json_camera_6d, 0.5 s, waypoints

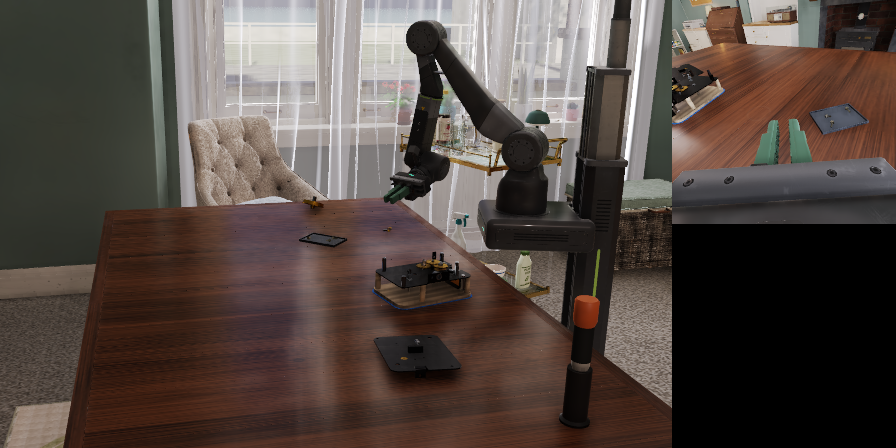R 155 -72 2169, -64 46 -62, -75 -19 64, 11. Base. Camera 1403, 1 -96 -27
{"arm": {"position": [0.155, -0.072, 2.169], "rotation": [-0.178, -0.870, -0.460, -0.746, -0.186, 0.639], "gripper": 0.011}, "base": [0.000, 0.000, 0.000]}

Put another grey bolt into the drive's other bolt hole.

{"arm": {"position": [0.155, -0.072, 2.169], "rotation": [-0.177, -0.869, -0.461, -0.746, -0.188, 0.639], "gripper": 0.011}, "base": [0.005, -0.014, 0.000]}
